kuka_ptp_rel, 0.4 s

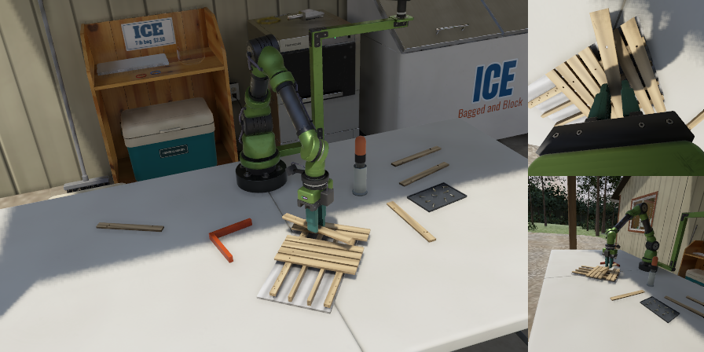R joints 4 27 12 107 -22 55 -38, 404 41 830, 0 -1 -100, -58 82 0, 22. Camera 1477 -346 1622, -85 20 -49, 27 96 -8

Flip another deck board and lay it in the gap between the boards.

PTP_REL {A1 -0.48, A2 3.33, A3 3.02, A4 -1.97, A5 -2.68, A6 -1.42, A7 -9.87}
GRIP(19.9)
